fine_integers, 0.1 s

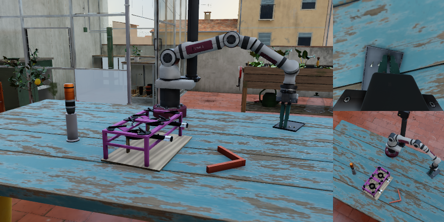R 77 529 16, 17 -6 -98, -32 -95 0, 6. Camera 1343 339 364, -94 -25 -24, -26 97 1
7673,52911,1630,30591,-5074,2717,603

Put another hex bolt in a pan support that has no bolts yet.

7671,52812,1730,30586,-5073,2718,0
